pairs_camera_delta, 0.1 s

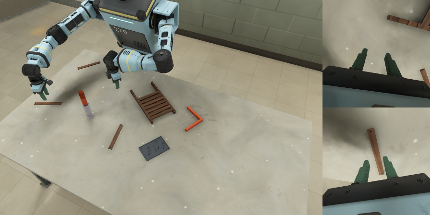R -725 -72 1431, 0 64 76, 2 76 -64, 36. L -288 -149 1448, -4 60 80, 49 71 -51, 46. Base. Camera 1118, 0 -65 -76

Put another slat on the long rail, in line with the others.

R: position x=-6 y=+14 z=+15 | L: position x=+0 y=+0 z=+0
